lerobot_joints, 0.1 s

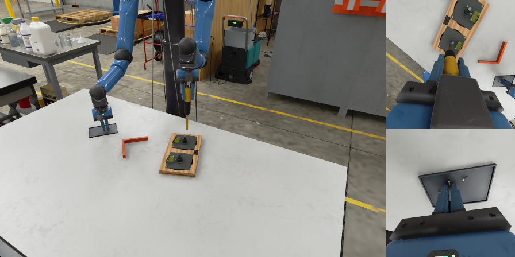R joints 7 24 59 -3 -88 146, 545 -288 22, -9 -5 -99, 45 -89 0, 8. L joints -7 24 101 -3 -111 20, 597 167 259, 24 2 -97, 26 -97 4, 31. Torso joints 734. Base. Camera 1657 290 791, -83 -8 -55, -9 100 1
{"right_j1.pos": 7.2, "right_j2.pos": 23.7, "right_j3.pos": 59.0, "right_j4.pos": -3.4, "right_j5.pos": -87.8, "right_j6.pos": 146.3, "right_grip.pos": 9, "left_j1.pos": -6.8, "left_j2.pos": 24.4, "left_j3.pos": 100.8, "left_j4.pos": -3.5, "left_j5.pos": -111.0, "left_j6.pos": 20.4, "left_grip.pos": 33, "t1.pos": 734.4, "forward.pos": 0.0, "left.pos": 0.0, "turn_left.pos": 0.0}

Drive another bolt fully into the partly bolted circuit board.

{"right_j1.pos": 7.2, "right_j2.pos": 23.6, "right_j3.pos": 58.5, "right_j4.pos": -3.4, "right_j5.pos": -86.8, "right_j6.pos": 146.1, "right_grip.pos": 10, "left_j1.pos": -6.8, "left_j2.pos": 24.4, "left_j3.pos": 101.0, "left_j4.pos": -3.5, "left_j5.pos": -111.1, "left_j6.pos": 20.4, "left_grip.pos": 0, "t1.pos": 734.5, "forward.pos": 0.1, "left.pos": 0.0, "turn_left.pos": 0.0}
